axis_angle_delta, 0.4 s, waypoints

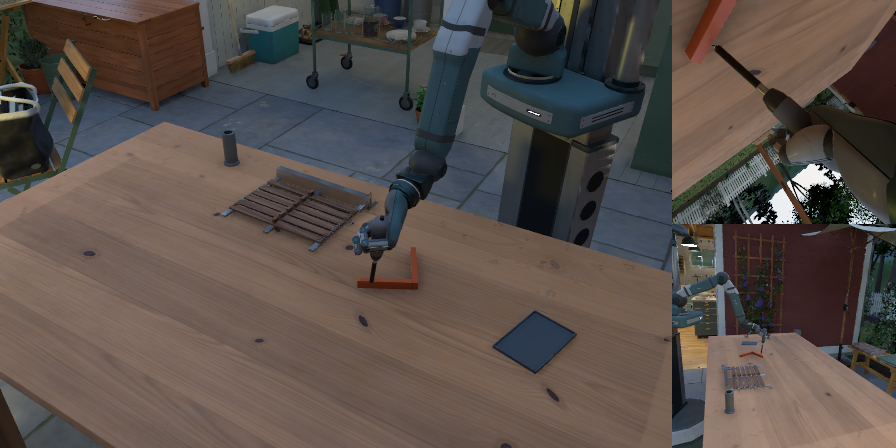R 701 165 168, 94 -31 -15, 22 88 -43, 0, tips 35 64 102, 20 39 68, 5 35 68. Base. Camera 1239 1015 880, -43 -71 -55, -85 52 -1

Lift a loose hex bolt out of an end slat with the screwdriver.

position: -0.2 0.2 -0.1; rotation: -0.66 0.69 0.29 3.9; thumb: 0.0 0.2 0.0; index: 0.0 0.6 -1.1; middle: -0.1 0.9 -1.0
base: 0.0 0.0 0.0
